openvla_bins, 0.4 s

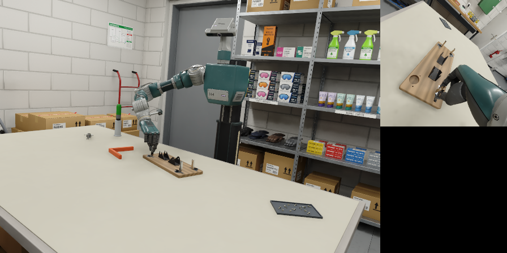R -182 107 1408, -5 99 14, 60 14 -79, 0, tips 15 35 124, 16 57 126, 6 44 65, -10 42 57, -21 41 52. Base. Camera 420, 9 -98 -18

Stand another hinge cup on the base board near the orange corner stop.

128 130 129 127 128 128 0 128 128 128 128 128 128 128 128 128 128 128 128 128 128 128 128 128 128
